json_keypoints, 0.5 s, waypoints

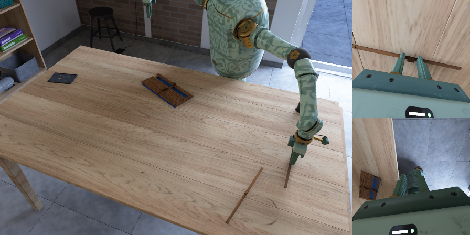R 490 -319 267, 1 0 -100, -45 -89 0, 27. L 138 794 19, 0 0 -100, 69 72 0, 31. Base. Camera 863 1333 948, -23 -69 -68, -95 31 1
{"right": {"points": [489.4, -319.3, 387.0, 500.6, -298.6, 267.0, 479.6, -340.4, 267.0]}, "left": {"points": [138.1, 793.4, 138.8, 155.7, 812.6, 18.8, 120.3, 775.3, 18.7]}, "base": [0.0, 0.0, 0.000]}

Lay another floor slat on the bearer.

{"right": {"points": [489.5, -319.8, 386.8, 500.7, -298.7, 266.9, 479.8, -340.6, 266.7]}, "left": {"points": [137.8, 793.3, 138.6, 144.8, 801.2, 18.6, 130.7, 786.4, 18.6]}, "base": [0.0, 0.1, 0.000]}
